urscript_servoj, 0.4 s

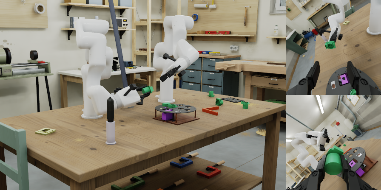R joints -21 23 -9 148 81 110 -124, 403 -237 184, 29 92 25, 72 -3 -70, 35. L joints 93 -9 -57 136 87 43 -154, 404 -59 252, -1 -91 -42, -87 22 -45, 66. Camera 1681 -1496 498, -70 69 -18, 70 72 0
servoj([-0.3719, 0.3944, -0.1550, 2.5778, 1.4156, 1.9169, -2.1713]) # right
rq_move(156) # right
servoj([1.6148, -0.1524, -0.9943, 2.3780, 1.5168, 0.7439, -2.6896]) # left
rq_move(67) # left

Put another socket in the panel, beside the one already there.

servoj([-0.2639, 0.5377, -0.0227, 2.4386, 1.4158, 2.0310, -2.3920]) # right
rq_move(255) # right
servoj([1.6146, -0.1518, -0.9952, 2.3779, 1.5176, 0.7461, -2.6908]) # left
